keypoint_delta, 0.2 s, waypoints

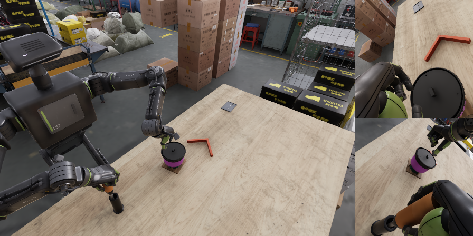R -277 679 414, 0 100 -1, 67 1 75, 28, tips 15 27 124, 24 71 125, 6 68 125, -10 43 56, -22 42 51. L -52 719 661, -1 100 0, -41 -1 -91, 16, tips 18 -25 106, 17 -68 108, 6 -43 74, -10 -41 66, -21 -39 59. Base. Camera 884, -1 64 77, 100 1 0

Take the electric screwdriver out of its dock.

R500462500508501511489500489t502519494i498488497m500490496r500500500l501499501 L500500500499500496502501504t500500500i500500500m500500500r500500499l500500500 B500500500
